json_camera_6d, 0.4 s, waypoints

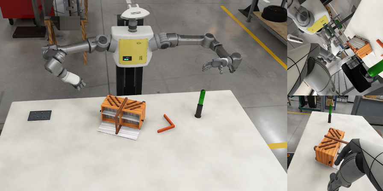R -416 -58 1768, -3 47 88, 96 26 -11, 12, tips 16 31 122, 18 71 124, 7 47 80, -11 43 71. L 478 -169 1945, -48 56 -68, 88 28 -39, 104, tips 9 10 133, 25 -112 135, 7 -113 136, -12 -113 132. Base. Camera 1333, 5 -80 -60
{"right": {"position": [-0.416, -0.058, 1.768], "rotation": [0.281, -0.842, 0.460, 0.959, 0.262, -0.106], "gripper": 0.012, "thumb": [0.016, 0.031, 0.122], "index": [0.018, 0.071, 0.124], "middle": [0.007, 0.047, 0.080], "ring": [-0.011, 0.043, 0.071]}, "left": {"position": [0.478, -0.169, 1.945], "rotation": [0.025, 0.778, 0.628, 0.877, 0.284, -0.387], "gripper": 0.104, "thumb": [0.009, 0.010, 0.133], "index": [0.025, -0.112, 0.135], "middle": [0.007, -0.113, 0.136], "ring": [-0.012, -0.113, 0.132]}, "base": [0.000, 0.000, 0.000]}

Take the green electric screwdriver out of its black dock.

{"right": {"position": [-0.416, -0.058, 1.768], "rotation": [0.281, -0.843, 0.460, 0.959, 0.261, -0.107], "gripper": 0.011, "thumb": [0.017, 0.031, 0.122], "index": [0.018, 0.071, 0.124], "middle": [0.007, 0.047, 0.080], "ring": [-0.011, 0.044, 0.071]}, "left": {"position": [0.443, -0.026, 1.991], "rotation": [0.025, 0.782, 0.622, 0.873, 0.286, -0.394], "gripper": 0.104, "thumb": [0.009, 0.010, 0.133], "index": [0.025, -0.113, 0.135], "middle": [0.007, -0.113, 0.136], "ring": [-0.011, -0.113, 0.132]}, "base": [0.000, 0.000, 0.000]}
